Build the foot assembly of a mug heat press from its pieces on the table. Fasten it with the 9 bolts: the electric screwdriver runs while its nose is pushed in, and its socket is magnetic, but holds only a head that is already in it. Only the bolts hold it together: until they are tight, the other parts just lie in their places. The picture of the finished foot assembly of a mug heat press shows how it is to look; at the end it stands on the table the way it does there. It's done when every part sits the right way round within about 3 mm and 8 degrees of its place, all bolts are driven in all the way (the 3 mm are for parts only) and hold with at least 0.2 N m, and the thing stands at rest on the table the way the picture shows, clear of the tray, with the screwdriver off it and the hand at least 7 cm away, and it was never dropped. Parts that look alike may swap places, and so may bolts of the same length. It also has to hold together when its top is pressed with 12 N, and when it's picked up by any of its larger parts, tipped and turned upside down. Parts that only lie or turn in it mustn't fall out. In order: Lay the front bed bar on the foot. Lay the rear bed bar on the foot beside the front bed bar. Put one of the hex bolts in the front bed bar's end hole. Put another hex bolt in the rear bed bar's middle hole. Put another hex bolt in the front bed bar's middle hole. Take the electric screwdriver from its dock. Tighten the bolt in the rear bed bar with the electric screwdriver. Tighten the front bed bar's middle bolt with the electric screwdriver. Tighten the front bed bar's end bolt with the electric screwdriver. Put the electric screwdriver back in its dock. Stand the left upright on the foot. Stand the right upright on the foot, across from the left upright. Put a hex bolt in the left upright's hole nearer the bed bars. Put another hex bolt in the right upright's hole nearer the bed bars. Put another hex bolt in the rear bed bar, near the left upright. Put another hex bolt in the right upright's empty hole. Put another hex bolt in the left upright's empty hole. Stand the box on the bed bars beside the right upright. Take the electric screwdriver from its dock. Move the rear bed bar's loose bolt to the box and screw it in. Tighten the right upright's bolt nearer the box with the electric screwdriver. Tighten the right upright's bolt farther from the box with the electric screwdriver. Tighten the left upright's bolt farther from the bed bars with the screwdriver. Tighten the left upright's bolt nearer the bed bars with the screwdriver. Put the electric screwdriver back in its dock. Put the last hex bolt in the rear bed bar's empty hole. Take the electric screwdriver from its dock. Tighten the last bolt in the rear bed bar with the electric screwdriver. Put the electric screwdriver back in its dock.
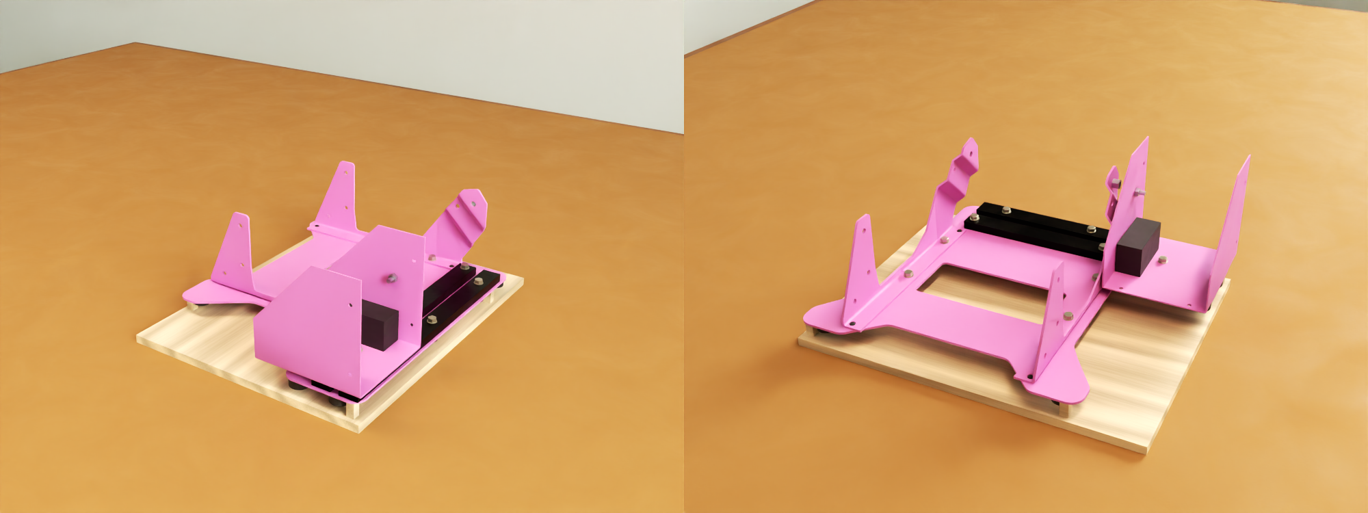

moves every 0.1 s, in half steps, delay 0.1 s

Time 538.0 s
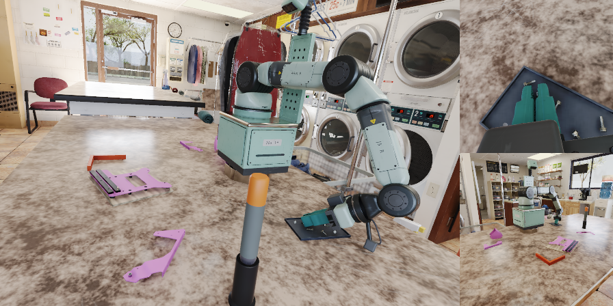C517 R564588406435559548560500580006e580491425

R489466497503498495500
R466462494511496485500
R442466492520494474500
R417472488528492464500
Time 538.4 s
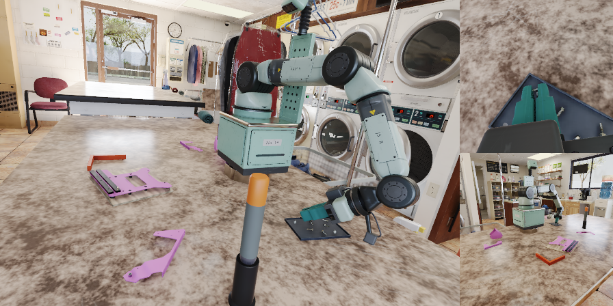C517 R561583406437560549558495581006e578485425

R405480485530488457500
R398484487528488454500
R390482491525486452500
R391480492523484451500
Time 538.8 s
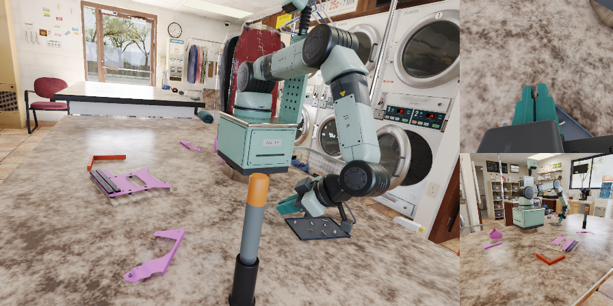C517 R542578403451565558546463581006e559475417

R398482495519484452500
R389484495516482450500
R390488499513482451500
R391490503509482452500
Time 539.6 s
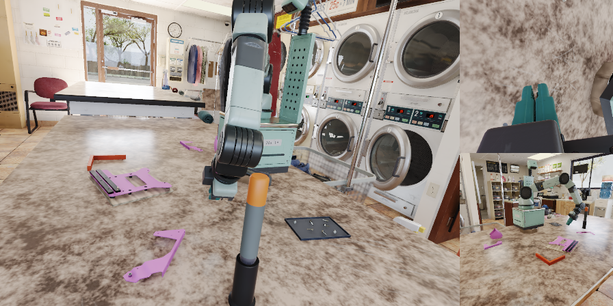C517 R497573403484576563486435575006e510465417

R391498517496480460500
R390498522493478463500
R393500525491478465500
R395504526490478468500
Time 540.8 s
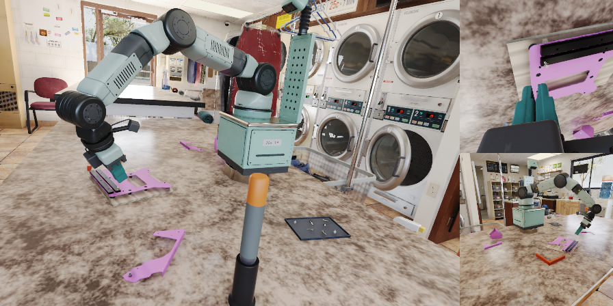C517 R431574419516587547422481560006e460474444

R406510551486480485500
R426516543489482488500
R450524537492488492500
R474530527495492495500
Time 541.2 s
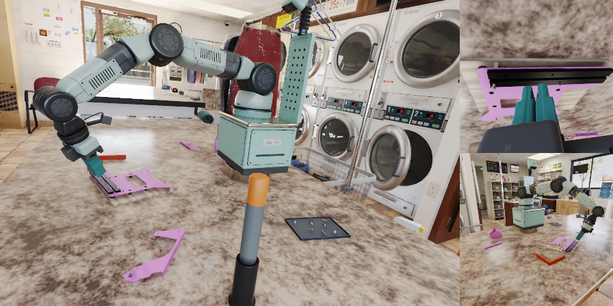C517 R413577429520589541413496550006e451483453

R488532517
R496522507
R499508502500500500500
hold
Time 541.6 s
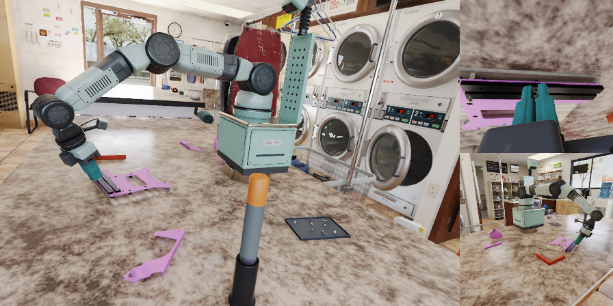C517 R409582433521589540412500547006e449488456

hold
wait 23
R502502501
R507504504
R507506504
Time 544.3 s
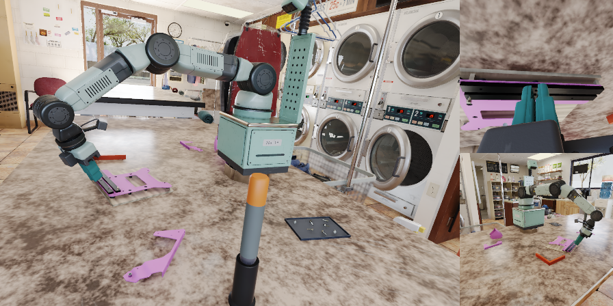C517 R409583433521589540412500547006e449487456

hold
R500504502
R500504500
R502504500
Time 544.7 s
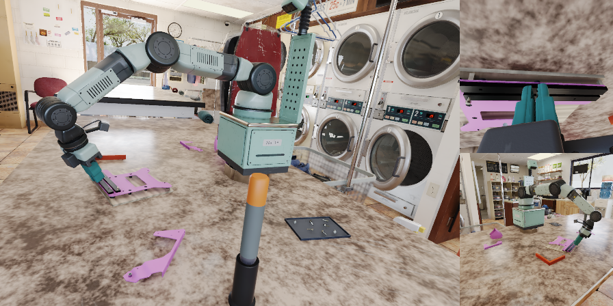C517 R410583433521589540412500547006e449487456

R502504500
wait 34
R502504500
hold
R503502497
hold
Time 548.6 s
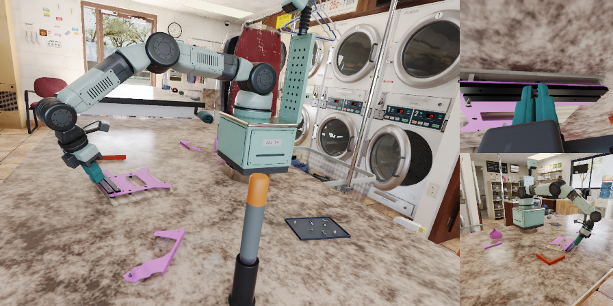C517 R410584433521589540412499547006e449487456

R504502499
R503502503
hold
hold
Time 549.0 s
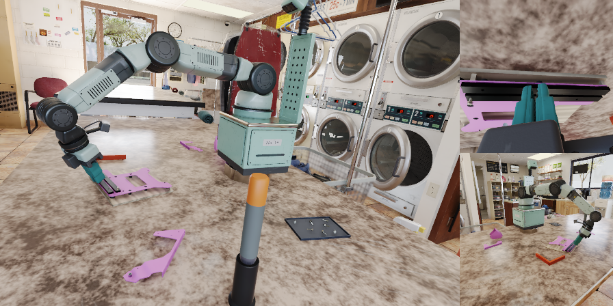C517 R411584433521589540412500547006e449486456

R498502500
hold
hold
R498504499
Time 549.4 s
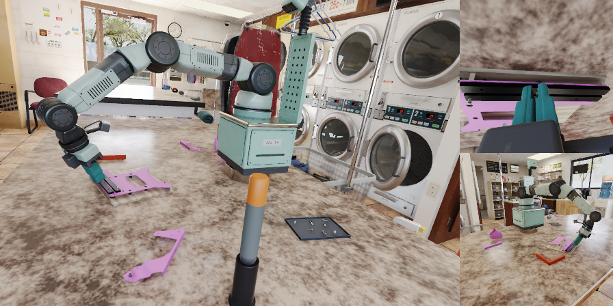C517 R411584433521589540412500547006e449487456

hold
hold
R500502500
R500504502
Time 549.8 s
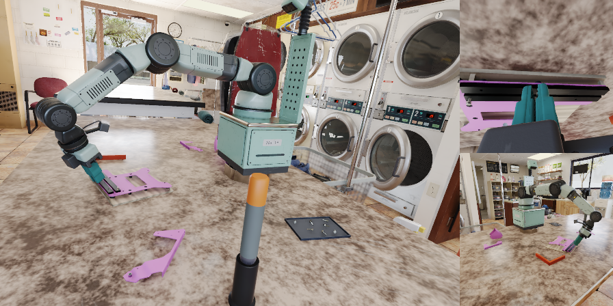C517 R411584433521589540412500547006e449487456

hold
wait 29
R500504500
R498504499
R498502499
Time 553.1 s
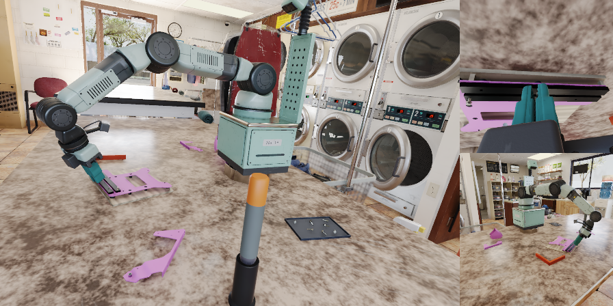C517 R411584433521589540412500547006e449487456

R498502499
hold
hold
R502502500
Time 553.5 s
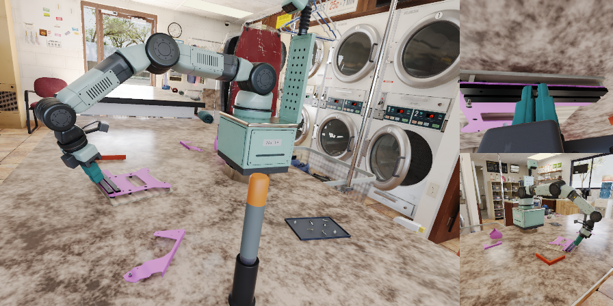C517 R410584433521589540412500547006e449487456

R504502499
hold
R504502499
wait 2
R502502501
R502500501
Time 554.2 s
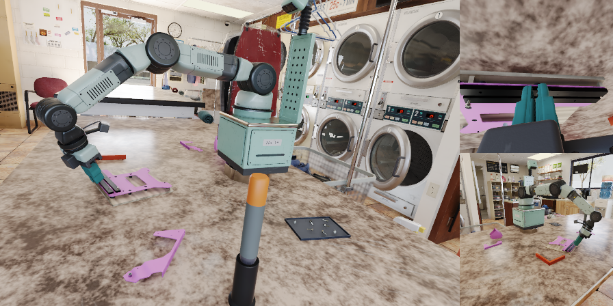C517 R410584433520589540412499547006e449487456

R500500502
hold
R498500500
hold
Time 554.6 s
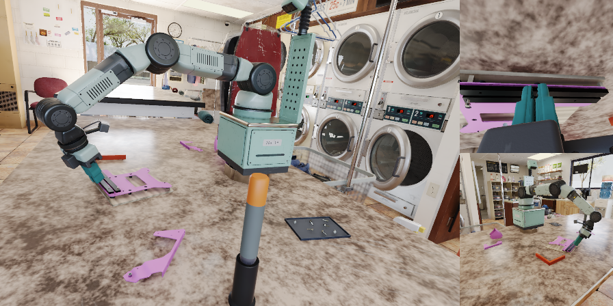C517 R410584433521589540412500547006e449487456

R500500498
R500500498
hold
R500500500
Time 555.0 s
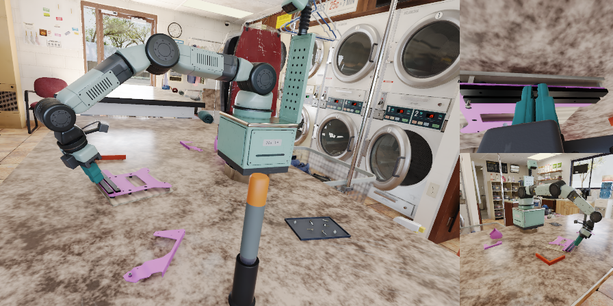C517 R410584433521589540412500547006e449488456

hold
R502502501
hold
hold
R500500500
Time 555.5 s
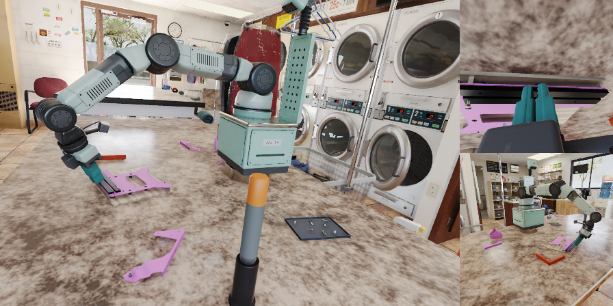C517 R410584433521589540412500547006e449488456

hold
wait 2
R500502500
R502504501
R502506501
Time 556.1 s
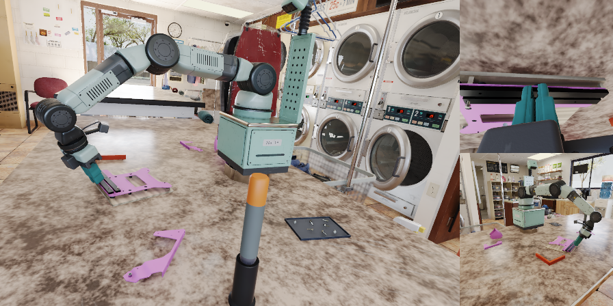C517 R410585433521589540412500547006e449488456

hold
R502504501500500498515
R502502501500500498505
hold
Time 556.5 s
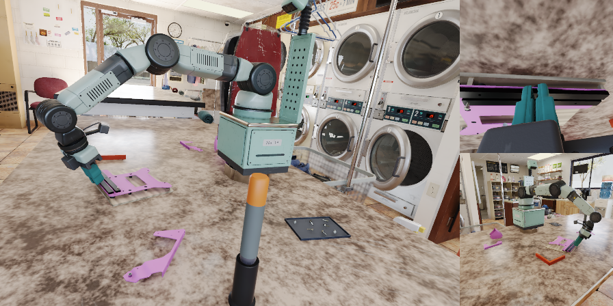C517 R410585433521590539412500547006e449488456

hold
hold
hold
R500494498
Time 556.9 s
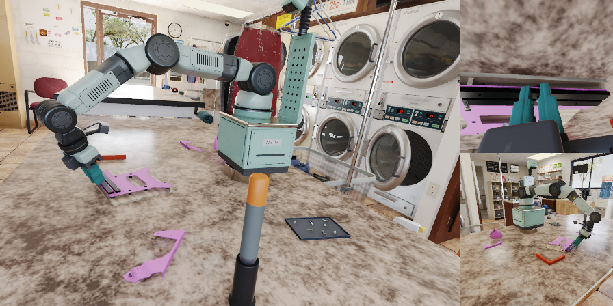C517 R410585433521589539412500547011e449488456

R497482495
R493470489
R494462485
R495468487
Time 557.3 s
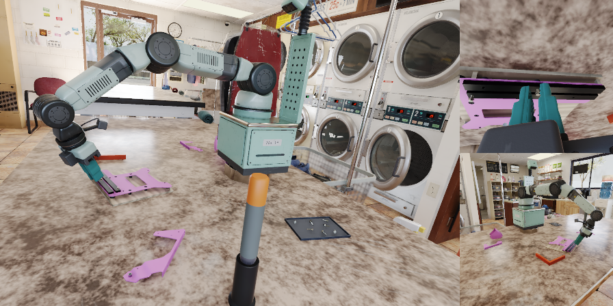C517 R409581432521589539412500547011e449487456

R496482493
hold
hold
hold
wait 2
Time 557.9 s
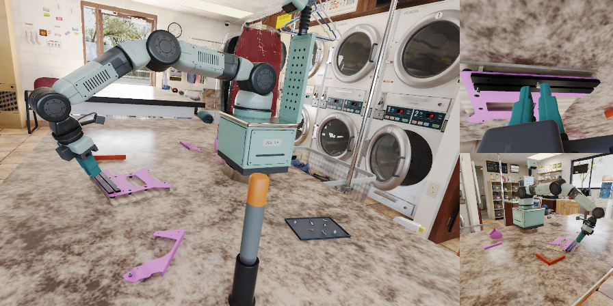C517 R409578431521589539412500547011e450486455

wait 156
Re509496485
Re516494473
Re521494468
Re519496470
Re520498472
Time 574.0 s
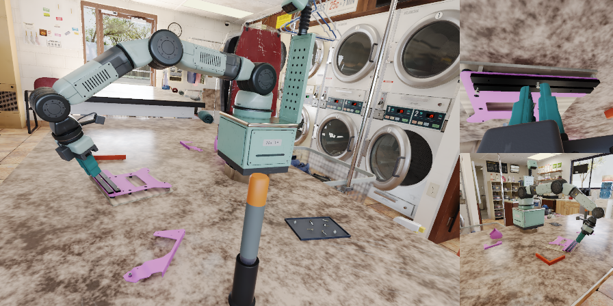C517 R409578431521589539412500547011e452485451

Re520500472
R503496495500500502500
R508486483499498502500
R518480466498496507500e525470477
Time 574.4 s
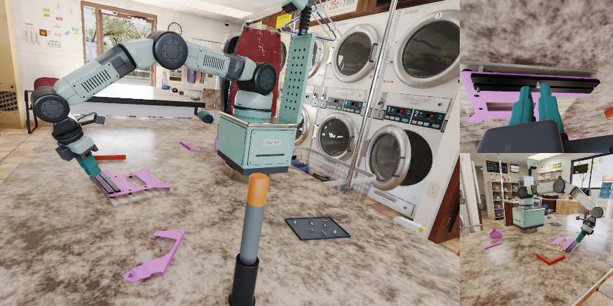C517 R409578430521590539412500547011e456484446

R536484448497492511500
R554494435493490514500
R564500426492488517500
R570506427490488517500
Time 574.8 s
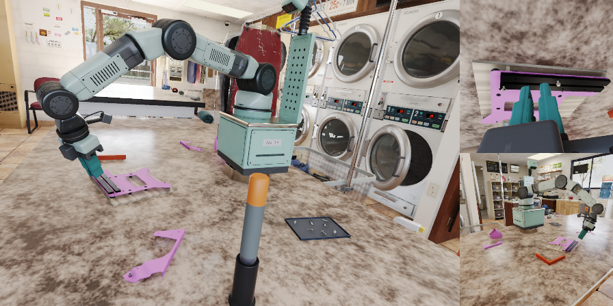C517 R416575421513592538410495542011e464476440

R581506428490486517500
R584506433488486517500
R591508434485486516500
R596508439485488514500
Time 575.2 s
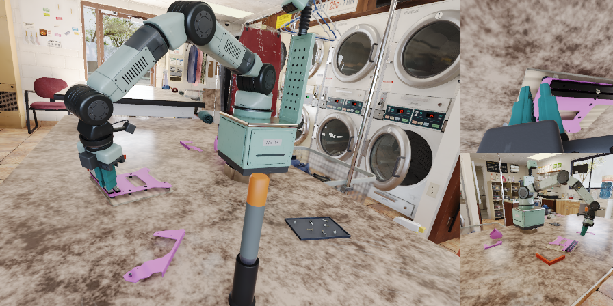C517 R432576406498595531407486534011e477467431

R600504446485488514500
R601500450485488514500
R600500454483486513500
R598502457482486511500
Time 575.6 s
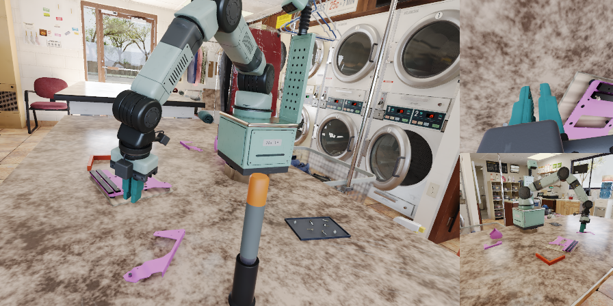C517 R452577394485597520406480528011e494458425

R605504457480486511500
R604504461480488509500
R609504466479486507500
R605502476479486507500
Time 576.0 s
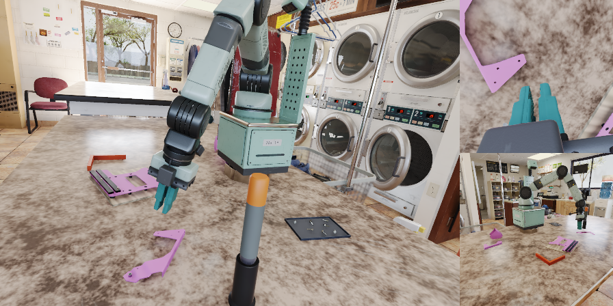C517 R473578386476597505405476522011e512453422

R605500484479486505500
R603502492478486503500
R608502495478484502500
R616504502478484502500
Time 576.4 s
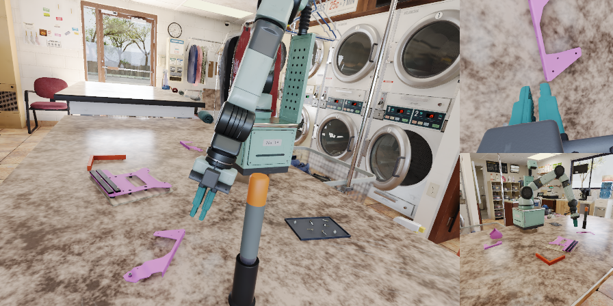C517 R495578382473595487405475516011e531450422

R615500506475486500500
R613498513475486498500
R610500520476484496500
R610504526476482496500
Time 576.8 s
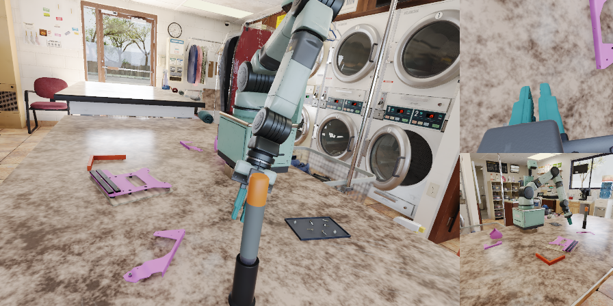C517 R518578384475591468403477510011e555449427

R609504530476482494500
R602502536475484492500
R602504544476482487500
R602504555476480486500e540512521
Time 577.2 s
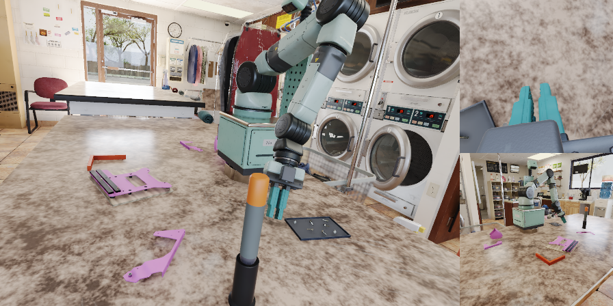C517 R540578390484585450402483501011e573452435

R596502560478480485500e511510501
R588502564479480483500e506520490
R579506567479480481500e511536485
R561510555483484484500e512548481
